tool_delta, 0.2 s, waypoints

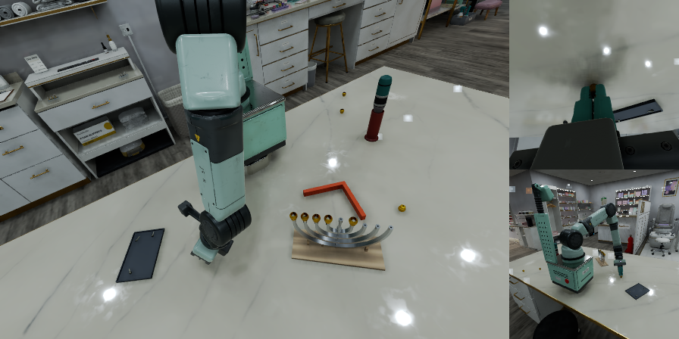R -214 541 293, -48 85 21, -40 0 -92, 6. Camera 1330, -10 68 72, 99 15 0

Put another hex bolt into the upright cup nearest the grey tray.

R500500499499501501520
